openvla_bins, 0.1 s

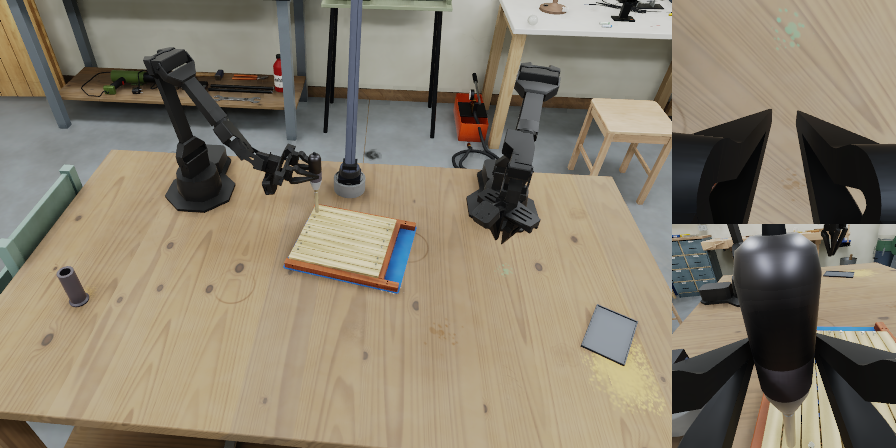R -56 -141 1415, 96 28 3, -17 66 -74, 36. L 399 36 1245, 0 76 65, 62 51 -60, 17. Camera 1005, 0 -75 -66

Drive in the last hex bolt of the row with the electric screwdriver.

128 128 128 128 128 128 123 128 128 128 128 128 128 64
